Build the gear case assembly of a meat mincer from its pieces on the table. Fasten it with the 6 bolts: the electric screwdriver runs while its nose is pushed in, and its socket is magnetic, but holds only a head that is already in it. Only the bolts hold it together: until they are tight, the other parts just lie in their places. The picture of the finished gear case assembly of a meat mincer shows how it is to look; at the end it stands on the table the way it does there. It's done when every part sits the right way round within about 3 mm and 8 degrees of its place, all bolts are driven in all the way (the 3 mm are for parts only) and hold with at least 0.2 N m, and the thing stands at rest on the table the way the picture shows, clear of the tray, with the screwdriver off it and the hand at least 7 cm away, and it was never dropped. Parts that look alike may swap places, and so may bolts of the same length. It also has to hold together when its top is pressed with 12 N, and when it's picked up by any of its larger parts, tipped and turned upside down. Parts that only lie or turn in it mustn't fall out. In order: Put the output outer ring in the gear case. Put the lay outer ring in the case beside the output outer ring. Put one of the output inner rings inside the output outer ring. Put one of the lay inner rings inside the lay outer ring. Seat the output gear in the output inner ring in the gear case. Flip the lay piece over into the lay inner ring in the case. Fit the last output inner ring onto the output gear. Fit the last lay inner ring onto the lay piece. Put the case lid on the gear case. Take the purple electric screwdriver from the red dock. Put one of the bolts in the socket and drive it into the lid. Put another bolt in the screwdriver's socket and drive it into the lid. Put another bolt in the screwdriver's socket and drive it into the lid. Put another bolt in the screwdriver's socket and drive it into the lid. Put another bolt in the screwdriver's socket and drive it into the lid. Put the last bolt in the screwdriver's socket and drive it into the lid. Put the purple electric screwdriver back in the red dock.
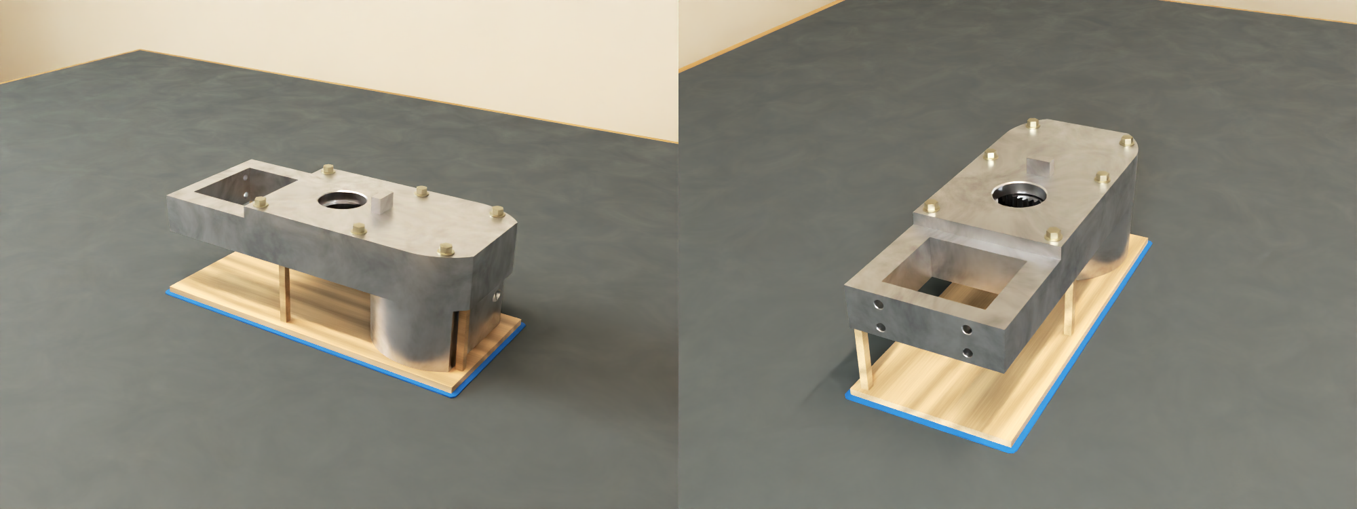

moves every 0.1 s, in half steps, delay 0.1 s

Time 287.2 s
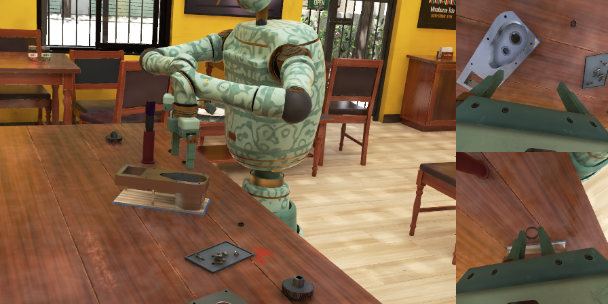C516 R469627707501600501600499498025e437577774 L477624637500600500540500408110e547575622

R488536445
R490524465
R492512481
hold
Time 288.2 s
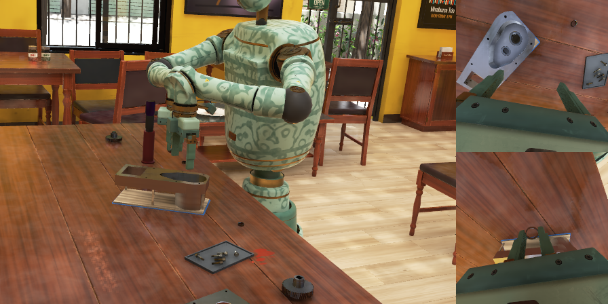C516 R467634696501600500600499498025e445584766 L477624637500600500540500408110e547575622

hold
B500501500
B500507500
B500517500
B500527500
B500536500
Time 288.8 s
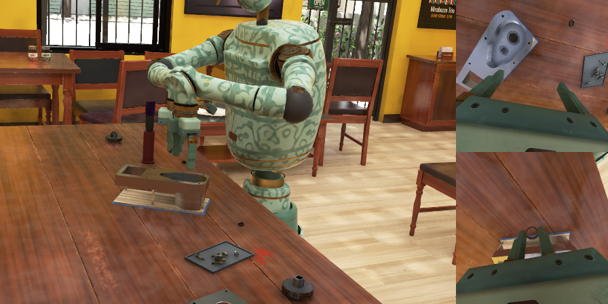C516 R468634694501600499600499498025e446584763 L478623634500600500540500408110e549575619

B500544500
B500548500
B501550500
B501550500
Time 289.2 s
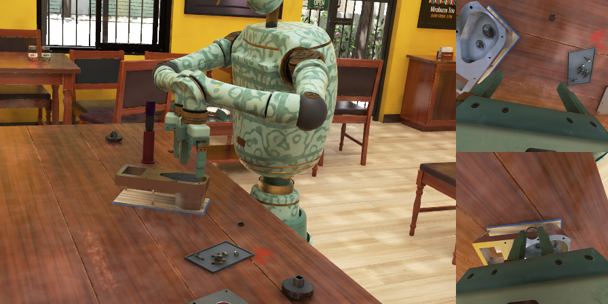C516 R476634678501600500600499498025e453584747 L486624618500600500540500408110e556575603

B500546500
B500540500
B500532500
B500523500
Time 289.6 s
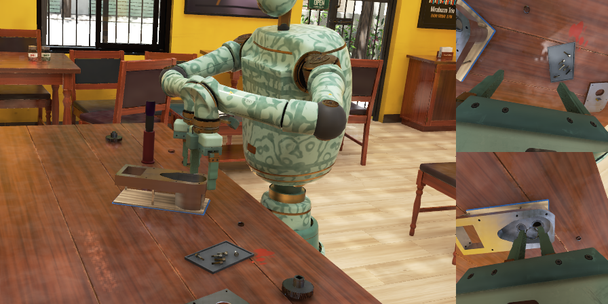C516 R483634660500600500600500498025e461584729 L493624600500600500540500408110e564575585

B500512500
hold
hold
hold
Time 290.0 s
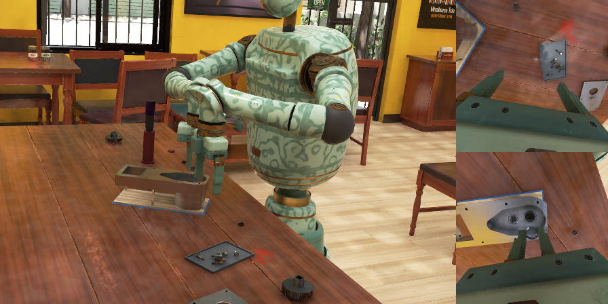C516 R486634654501600500600499498025e464584723 L496624594500600500540500408110e566575580

hold
hold
hold
hold
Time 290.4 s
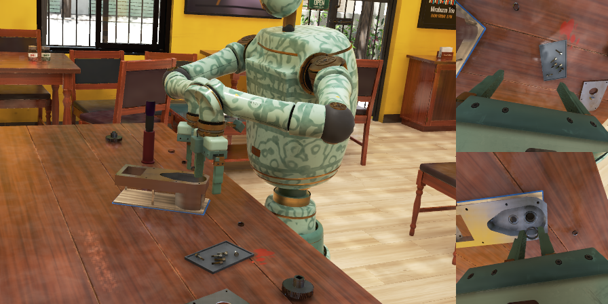C516 R486634654501600500600499498025e464584723 L496624594500600500540500408110e566575580

hold
hold
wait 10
R500496500
R501488502
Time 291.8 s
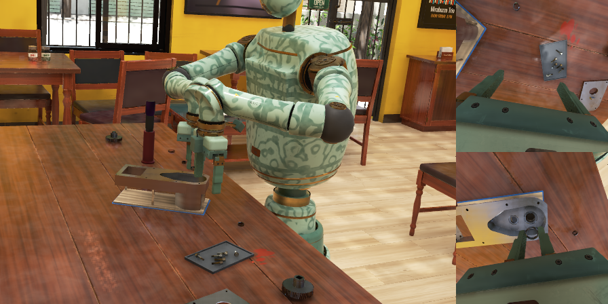C516 R486634654501600500600499498025e464584724 L496624595500600500540500408110e566575580

R503478501
R501466502
R500458500
R500468500
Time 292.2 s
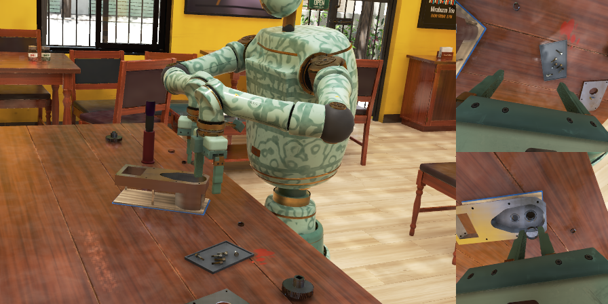C516 R486629654500600500600500498025e463581723 L496624595500600500540500408110e566575580

hold
R500516500
R500540500
R501550502
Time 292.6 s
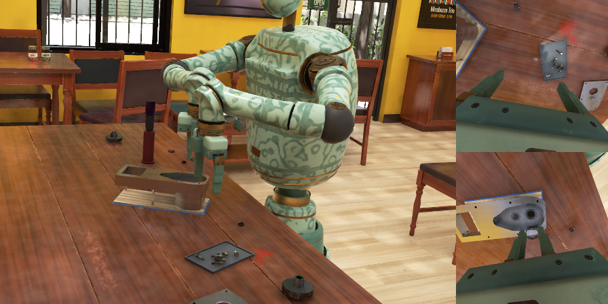C516 R486628654501600500600499498025e462579723 L496624595500600500540500408110e566575580

R501546502
R500532500
R500518500
hold
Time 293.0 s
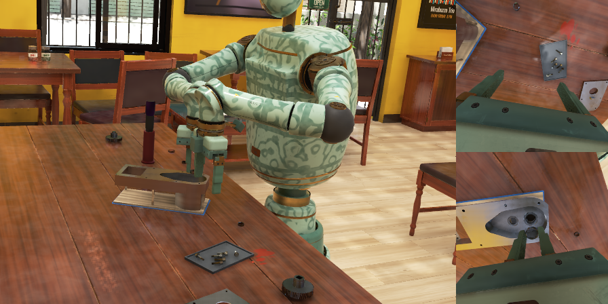C516 R485637654501600500600499498025e464585724 L496624595500600500540500408110e566575580

R501502502
hold
hold
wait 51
R500502504498500501500
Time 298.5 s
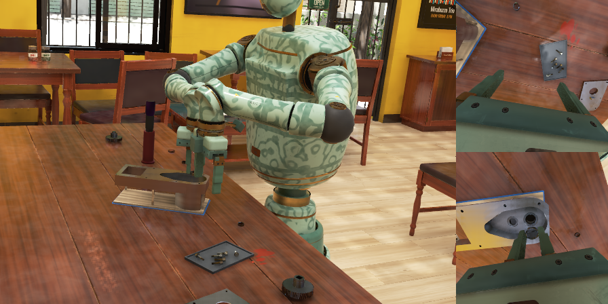C516 R486637654501600500600499498025e464586724 L496624595500600500540500408110e566575580

R500506509496500502500e497516515
R501514515494500501500
R501522518489500501500
R499530512487500500500
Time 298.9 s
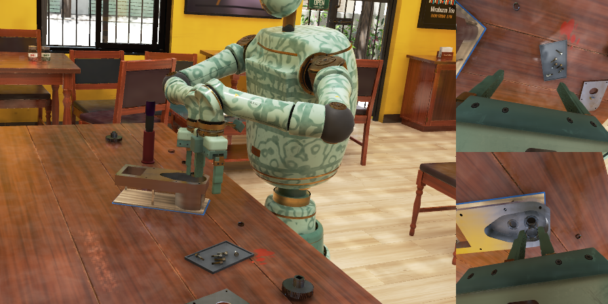C516 R486640656500600496600500498025e463589727 L496624595500600500540500408110e566575580

R500532504487500500500
R502528499488500499500
R502520499491500500500
R500514500
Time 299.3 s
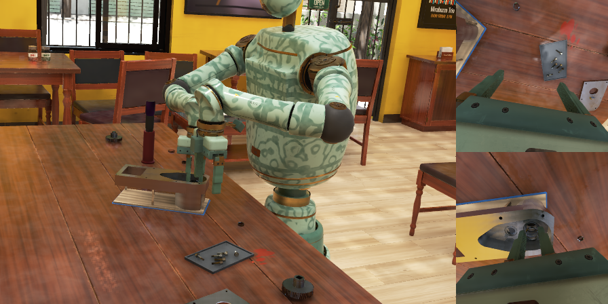C516 R486646657500599487600500498025e463596733 L496624595500600500540500408110e566575580

R500510500
R502508499
hold
R501502502
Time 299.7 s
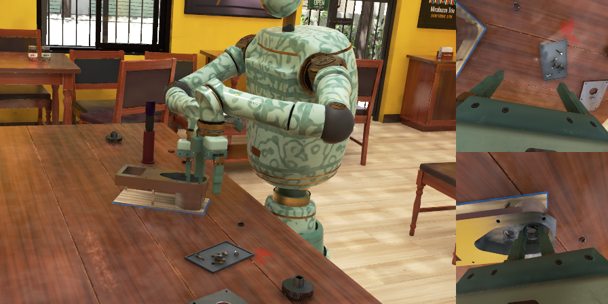C516 R486648657500599486600500498025e464598734 L496624595500600500540500408110e566575580

R502502504
hold
R499500503
hold
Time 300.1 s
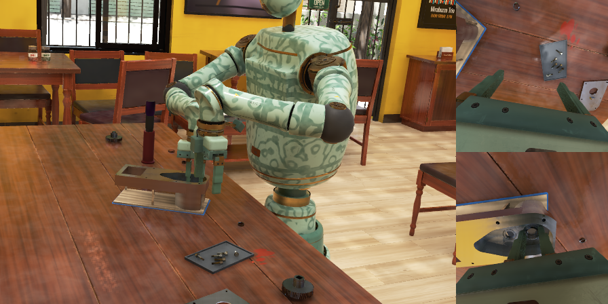C516 R486649657499599486600500498025e464598734 L496624595500600500540500408110e566575580

R498500501
R498500501
R499500503503500501500
R501500502507500501500
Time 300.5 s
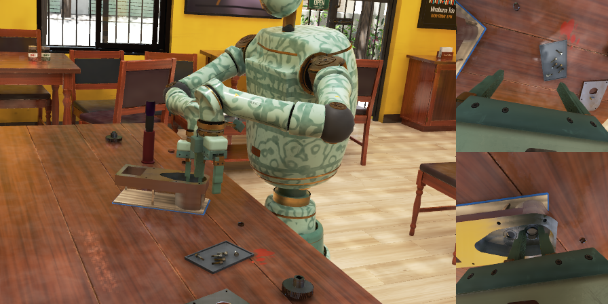C516 R485649658500599486600500498025e464598734 L496624595500600500540500408110e566575580

R501502502509500500500
R503502501509500500500
R501502502509500500500
R500502500512500501500
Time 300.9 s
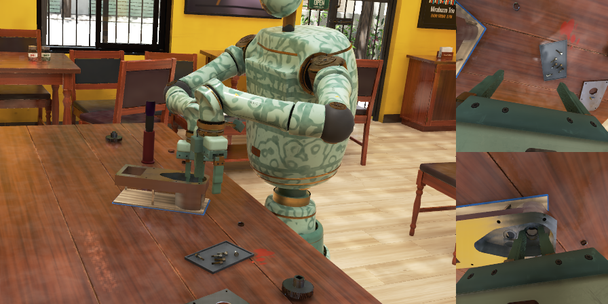C516 R485649658500600493600500498025e464597732 L496624595500600500540500408110e566575580

R500502500512500501500
R500502500509500500500
hold
hold
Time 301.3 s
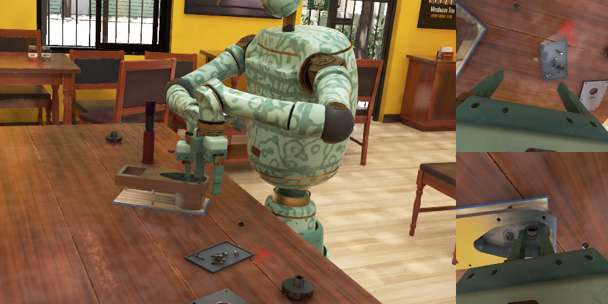C516 R485649658500600500600500498025e466594728 L496624595500600500540500408110e566575580

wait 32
R500500500
R500498500
hold
hold
R500498500500500500515
R500498500500500500511
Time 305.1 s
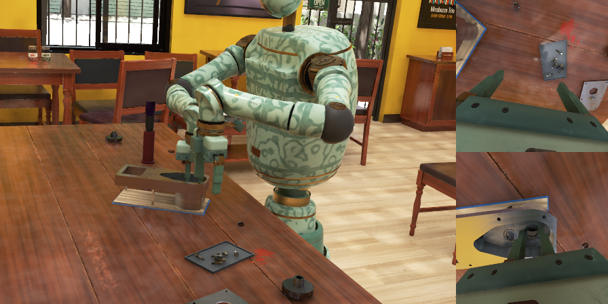C516 R485649657500600500600500498027e466594727 L496624595500600500540500408110e566575580

hold
hold
R503496501
R503490501
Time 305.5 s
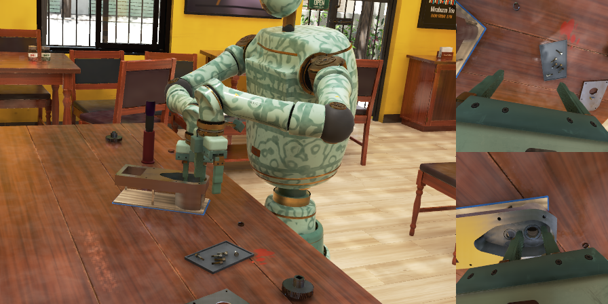C516 R485649657500600500600500498036e466594727 L496624595500600500540500408110e566575580

R501488502
hold
hold
R500498500500500500477
hold
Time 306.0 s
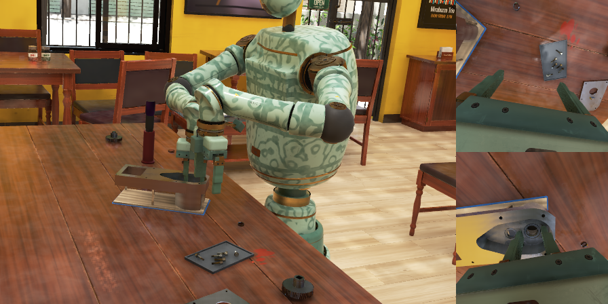C516 R485647658500600500600500498036e465593727 L496624595500600500540500408110e566575580

hold
hold
hold
R501502502
R501506502
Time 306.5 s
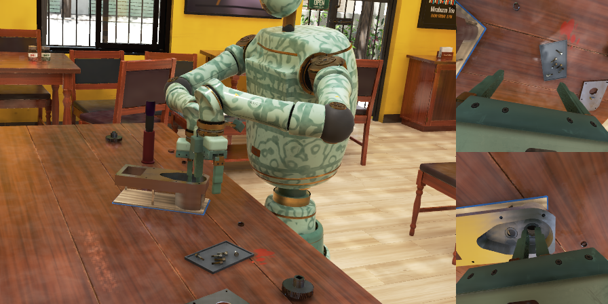C516 R485647657500600500600500498013e465593727 L496624595500600500540500408110e566575580

R500508500
R502508499
R502506499
R501504502
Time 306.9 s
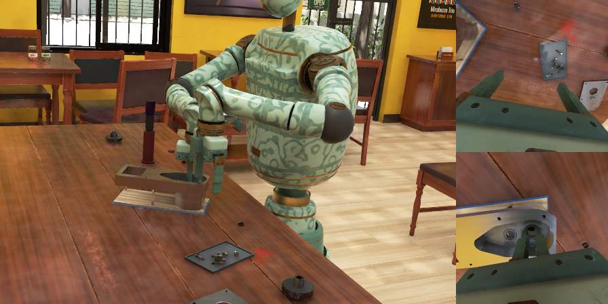C516 R485649657500600500600500498013e465594727 L496624595500600500540500408110e566575580

R501502502
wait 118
R501498502 L502500504
R500492500 L506500511499500503500
R500480500 L511502524498500505500
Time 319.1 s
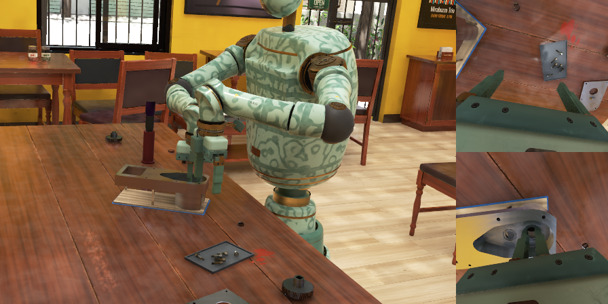C516 R485649657500600500600500498013e466594727 L496624595500600500540500408110e566575580

R501464502 L516508539498500508500
R500450504 L522520549496500509460
R496442509 L524532557493500513460
R488440520e477466512 L524544562494500515460
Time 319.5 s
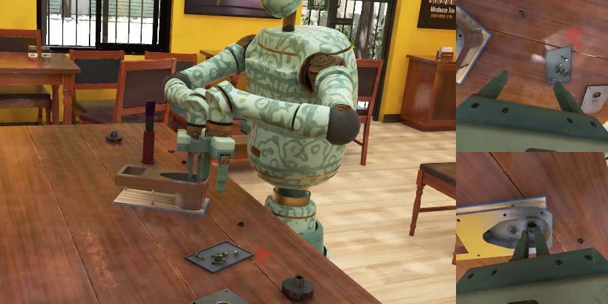C516 R485641658500600500600500498013e464590727 L499627604494600497540500408078e570576580

R482444539 L524554562494500515460
R474450557 L523560560494500515500
R464456576 L522566557493500517500
R461464587 L518568550493500520500
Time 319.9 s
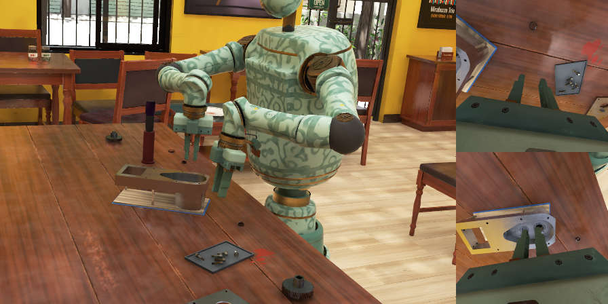C516 R481629667500600499600500498013e457582733 L504639616483598492540499408030e573581581

R457470594e465480592 L513566541490500524500
R456474595 L506558528487500530500
R456478595 L500548516484500538500
R456482595e488490600 L497538506482500542500
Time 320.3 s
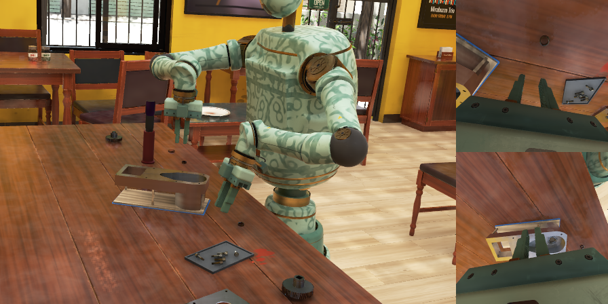C516 R471623686500600499600500498013e449578752 L506652624465592484540500409030e577590584

R457488596 L496530500482502542500
R458496598 L495522498485502535500
R455502597 L495514496488500525500
R457506594 L496508497492500515500
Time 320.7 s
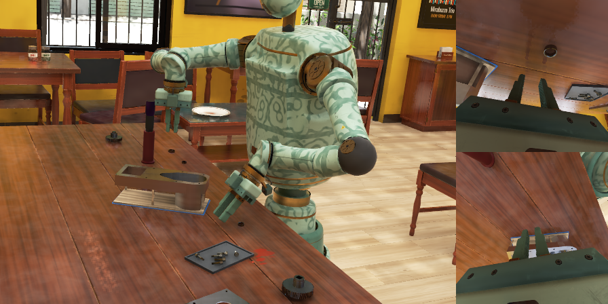C516 R462621706500600499600500498013e448576774 L505658624442578475540500408030e584596587

R462512584e525512589
R471512568
R480510547
R489506526
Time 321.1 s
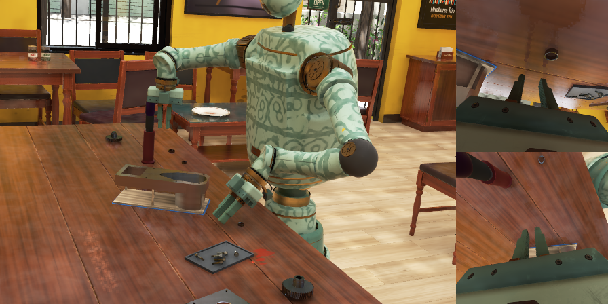C516 R455623722500600500600500498013e453578793 L505659624438574473540500408030e585597588

R495504512
hold
hold
hold
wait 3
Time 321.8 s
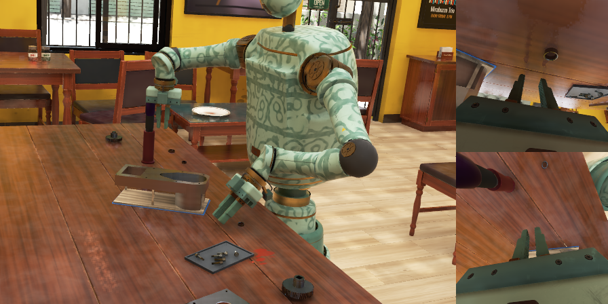C516 R454624724500600500600500498013e454578796 L505659624439574473540500408030e585597588

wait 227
L507500501503500494500
L516500505508500482500
L529500507514500467500
L540502510520500453500
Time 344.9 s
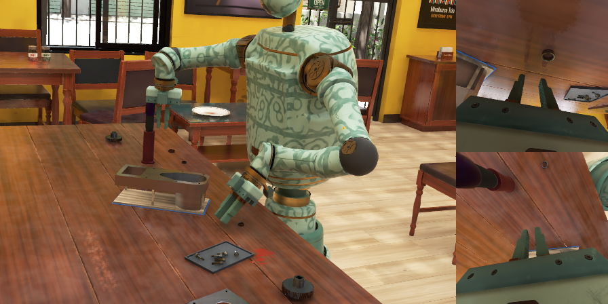C516 R454624724500600500600500498013e454578796 L507659624445580476540500408030e585596587

L547500511524500444500
L551498514525500441500
L548498513522500445500
L541502512520500453500
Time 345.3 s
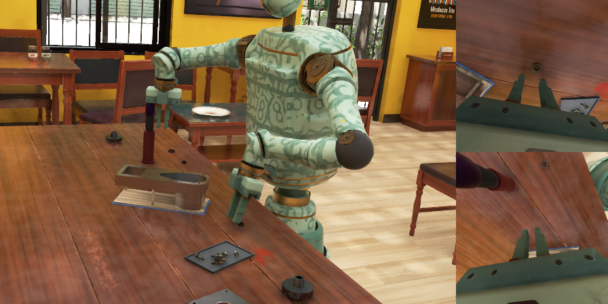C516 R454624724500600500600500498013e454578796 L517659627480598491540500408030e581592585

L530510509516500466500
L515520503508500482500e487500500
L505522502
L500516500
